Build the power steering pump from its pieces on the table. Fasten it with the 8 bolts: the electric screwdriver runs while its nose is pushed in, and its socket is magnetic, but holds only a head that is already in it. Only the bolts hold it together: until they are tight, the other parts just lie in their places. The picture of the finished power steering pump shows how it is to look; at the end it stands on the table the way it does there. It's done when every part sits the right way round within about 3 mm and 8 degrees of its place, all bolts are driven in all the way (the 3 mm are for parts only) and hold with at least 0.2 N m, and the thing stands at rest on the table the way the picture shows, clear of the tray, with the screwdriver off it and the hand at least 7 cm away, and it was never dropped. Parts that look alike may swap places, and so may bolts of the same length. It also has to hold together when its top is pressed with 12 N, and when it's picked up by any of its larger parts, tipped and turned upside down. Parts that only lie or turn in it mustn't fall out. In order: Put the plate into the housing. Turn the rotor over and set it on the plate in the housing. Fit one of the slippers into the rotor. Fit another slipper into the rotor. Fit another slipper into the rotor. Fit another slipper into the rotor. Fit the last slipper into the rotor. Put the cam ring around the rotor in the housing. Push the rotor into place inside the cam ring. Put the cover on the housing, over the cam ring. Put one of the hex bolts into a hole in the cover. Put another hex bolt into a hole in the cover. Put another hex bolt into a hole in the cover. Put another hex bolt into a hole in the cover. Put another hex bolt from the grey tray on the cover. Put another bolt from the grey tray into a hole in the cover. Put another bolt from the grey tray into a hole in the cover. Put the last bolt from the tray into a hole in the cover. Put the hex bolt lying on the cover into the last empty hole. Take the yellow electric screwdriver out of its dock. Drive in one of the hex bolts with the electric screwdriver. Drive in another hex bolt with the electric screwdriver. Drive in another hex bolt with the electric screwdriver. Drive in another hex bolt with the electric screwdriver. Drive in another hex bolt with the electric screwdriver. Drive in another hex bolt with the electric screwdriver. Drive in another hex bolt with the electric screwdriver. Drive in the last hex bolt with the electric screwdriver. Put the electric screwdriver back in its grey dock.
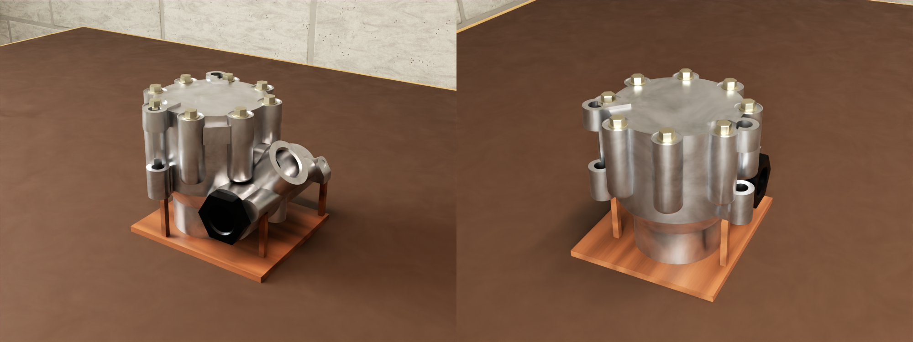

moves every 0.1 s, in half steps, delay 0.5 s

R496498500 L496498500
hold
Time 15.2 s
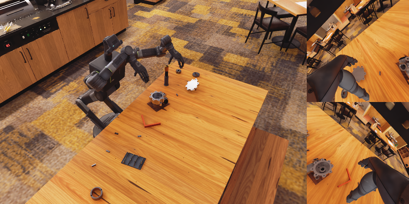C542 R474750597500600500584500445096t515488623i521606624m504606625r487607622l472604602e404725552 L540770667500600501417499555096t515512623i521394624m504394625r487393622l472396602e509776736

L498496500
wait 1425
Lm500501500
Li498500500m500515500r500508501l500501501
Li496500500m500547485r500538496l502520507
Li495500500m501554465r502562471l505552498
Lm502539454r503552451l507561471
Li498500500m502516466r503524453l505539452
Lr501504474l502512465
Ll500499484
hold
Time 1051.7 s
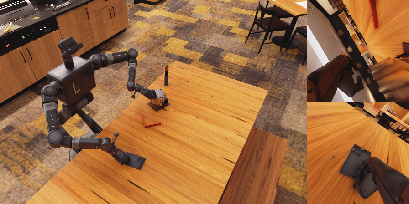C542 R444842481499598522590510458000t518537605i519553608m507544566r491540559l479540553e345775474 L502797605594518528471500596008t518469607i518437608m507456574r490460566l479461559e447756687

Rr500502499
hold
hold
Rt500503500
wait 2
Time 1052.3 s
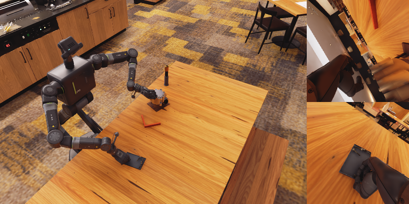C542 R444843481499598522590510458000t518537605i519553608m507545563r490542556l478541551e345775474 L502797605594518528471500596008t518469607i518437608m507456574r490460566l479461559e447756687

hold
Ri500496498
hold
hold
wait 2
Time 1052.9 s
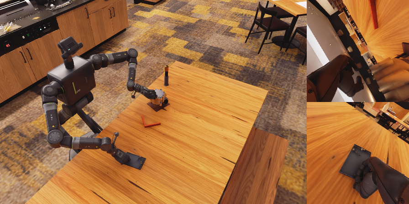C542 R444842481499598522590510458000t518537605i519553608m507545563r490543556l478541551e345775474 L502797605594518528471500596008t518469607i518437608m507456574r490460566l479461559e447756687

hold
hold
hold
hold
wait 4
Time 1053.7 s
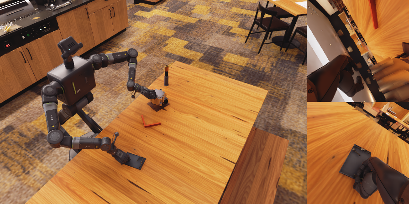C542 R444842481499598522590510458000t518537605i519553608m507545563r490543556l478541551e345775474 L502797605594518528471500596008t518469607i518437608m507456574r490460566l479461559e447756687

Ri501495497
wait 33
Rt500502500
hold
hold
hold
hold
hold
hold
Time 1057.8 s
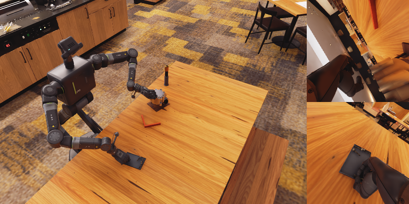C542 R444842481499598522590510458000t518537605i519553608m507545563r490543556l478541551e345775474 L502797605594518528471500596008t518469607i518437608m507456574r490460566l479461559e447756687

R496502500 L498488498t500501500
R496498500 L498466498
R496494500 L492452492506502500500
R496486498 L481460479518508503500
R498478498t500503499 L472480467528512505500
R500468500 L468496458534514508500
R500460500 L468506458538516508500e524490465
R498450500 L466508458538518506500
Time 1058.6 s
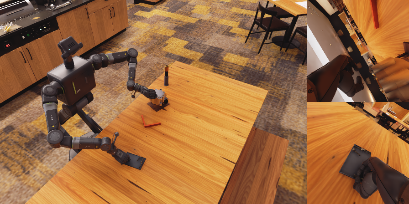C542 R444842481499598522590510458000t518537606i519552608m507545563r490543556l478541551e345775474 L502794605594518528471500596008t518470607i518437608m507456574r490460566l479461559e447755687

R498450502502502502500 L462508458536520506500
R498462508508506506500t500504498 L460508460534522506500
R495478516515512515500 L458506460532524505500
R495484522519516519500 L460504460530526503500
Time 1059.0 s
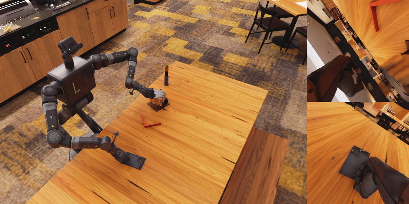C542 R444838481499598522590510458000t517536606i519552608m507545563r490543556l478541551e344773473 L497791598596516524479481596008t518470607i518437608m507456574r490460566l479461559e450753683

R495482526523520523500 L460504460530528503500
R493482528525520523500e530486507 L462506460528528503500e515480469
R493480528525522525500 L458506460528528505500
R491480530525522525500 L460504460528528505500
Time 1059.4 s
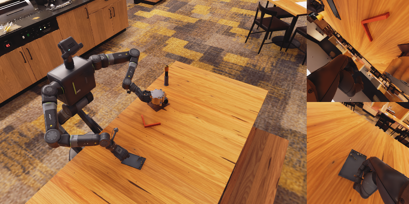C542 R444830482497597525589514456000t517536606i519552608m507545563r490543556l478541551e345770472 L490792590598515514494457590008t518470607i518437608m507456574r490460566l479461559e454752676

R493480532525522525500 L458502460530530503500
R493480530525522525500 L458500460528530503500
R493480530525522525500 L456500462526532503500
R491482528525522525500 L456500464522534501500
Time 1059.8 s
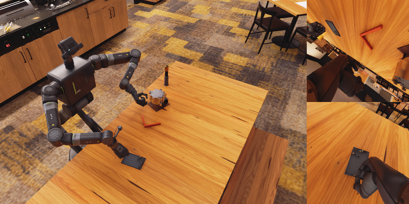C542 R442827488487590541579534449000t517536606i519552608m507545563r490543556l478541551e350768474 L483794581599516499511440580008t518470607i518437608m507456574r490460566l479461559e457748670

R493480528527522523500 L454500466520536501500
R493482530527522525500 L450498466518536501500
R493482530525520525500 L449498468516536501500e505474474
R491482530525520525500 L449498468516538499500
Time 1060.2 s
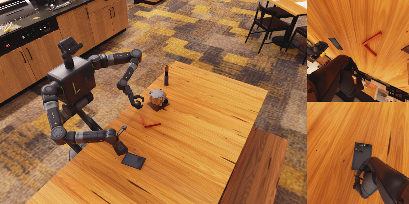C542 R441823494480579558563556446000t517536606i519552608m507545563r490543556l478541551e355767476 L475795572596520482527427563008t518470607i518437608m507456574r490460566l479461559e459745663

R491480528525522523500 L453496468516538499500
R489482528525522525500 L452498466516538501500
R491480530525522525500 L454496466516538501500
R489480530527522525500 L452496466516538501500
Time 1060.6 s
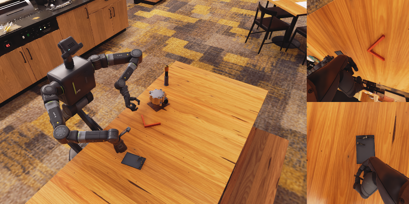C542 R439820500478563574544574449000t517536606i519552608m507545563r490543556l478541551e360767478 L465795565590524463540420544008t518470607i518437608m507456574r490460566l479461559e461741657

R487482529527522525500i501496498 L451496468514538499500
R487482529525522525500e498506500 L451496470512538499500
R487482531525522525500 L449494474510540500500
R487482529525522525500 L449492476506542500500
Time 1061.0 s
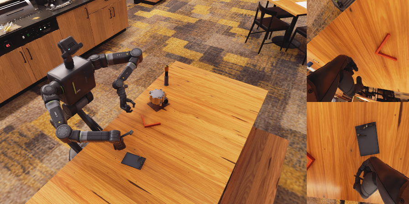C542 R438815506481547586523588458000t517536606i519552608m507545563r490543556l478541551e362768480 L456795557578529444549416523008t518470607i518437608m507456574r490460566l479461559e461736651

R487482529527522523500 L447490478504542500500e495470480
R487484531527522523500t501504498e488518499 L447490478504542498500
R487482531525520523500 L447488478504540498500
R486488533525520525500 L449498480504540500500
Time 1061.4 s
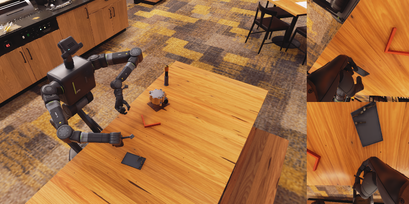C542 R436812512489528595502596472000t517536606i519552608m507545563r490543556l478541551e361770480 L446795550561535429551414502008t518470607i518437608m507456574r490460566l479461559e461731645

R491474532525522525500 L457490468502536500500
R486482533527522525500 L470506455502530500500e494484448
R486484533525522523500e474524497 L483516445502520500500
R489484532523520521500 L497518446
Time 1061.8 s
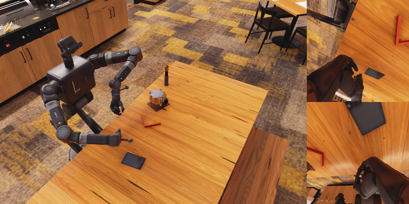C542 R434808518501510600483598491000t517536606i519552608m507545563r490543556l478541551e359773480 L435793545539537416549414485008t518470607i518437608m507456574r490460566l479461559e461726641

R489492528519516521500 L502522462502502500500
R493480520515512515500 L503502478
R493490518512508511500
hold
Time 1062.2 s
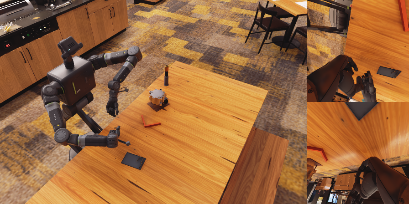C542 R433804524515494599466593511000t518536606i519552608m507545563r490543556l478541551e354775480 L427794537519539410544414473008t518470607i518437608m507456574r490460566l479461559e460723632

hold
Ri500497498
hold
L500498502
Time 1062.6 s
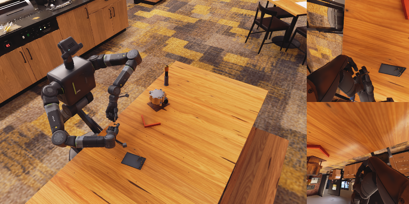C542 R432801529527484595457586526000t518536606i519552608m507545563r490543556l478541551e350780479 L427797530517540410543415471008t518470607i518437608m507456574r490460566l479461559e459726627

R498496502500502500500
hold
R498498502
hold
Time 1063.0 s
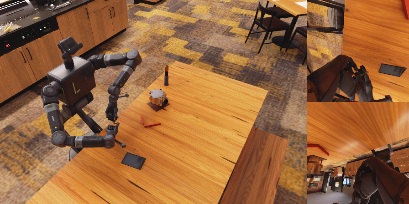C542 R431801530528483595456585528000t518536606i519552608m507545563r490543556l478541551e350780479 L427797530517539410543415471008t518470607i518437608m507456574r490460566l479461559e459726627

hold
hold
hold
hold
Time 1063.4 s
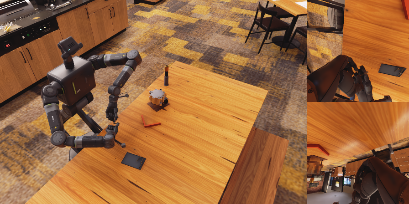C542 R431801530529483594456585529000t518536606i519552608m507545563r490543556l478541551e349780479 L427797530517539410543415471008t518470607i518437608m507456574r490460566l479461559e459726627

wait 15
L500500500
L500504492500496496500
L501506484502494494500
L501508480502494494500
L503506482e493498474
L503506486
L502502490
hold
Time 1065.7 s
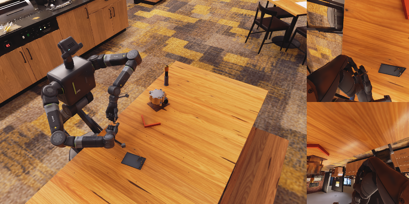C542 R431801530529483594456585529000t518536606i519552608m507545563r490543556l478541551e349780479 L427798529519539410542414471008t518470607i518437608m507456574r490460566l479461559e459726624

hold
Lt500499500i500502500
Lt500495500i500505500
Li500505500
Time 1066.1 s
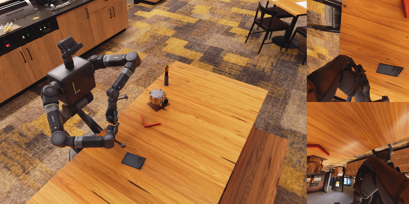C542 R431801529529483594456585529000t518536606i519552608m507545563r490543556l478541551e349780479 L428799525522540411541414472008t518470607i518437608m507456574r490460566l479461559e458726620

Li501506500
Lt500498500i501506500
Lt500498500i501506500
Lt500498500i500501500
Lt500501499i500502499
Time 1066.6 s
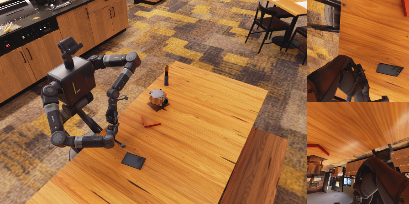C542 R431801530529483594456585529000t518536606i519552608m507545563r490543556l478541551e349780479 L428799525522540411541414471004t517467607i518440608m507456574r490460566l479461559e458726620

Lt500499498i500504497m500500499r500500499l500500499
Lt501497497i501506496m500500497r500500497l500500497
Li501505497l501500497
Lt500496499i501505498m500500497r500500497
